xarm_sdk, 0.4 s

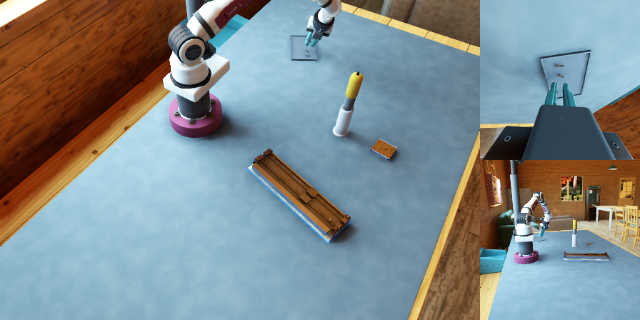R 153 508 42, -32 31 -89, -91 -37 19, 11. Camera 606 -670 946, -33 51 -80, 84 55 0
arm.set_servo_cartesian([152.6, 507.7, 42.4, 167.8, 23.8, -72.8])
arm.set_gripper_position(118)

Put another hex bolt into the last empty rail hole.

arm.set_servo_cartesian([154.3, 505.2, 42.4, 169.3, 39.9, -48.2])
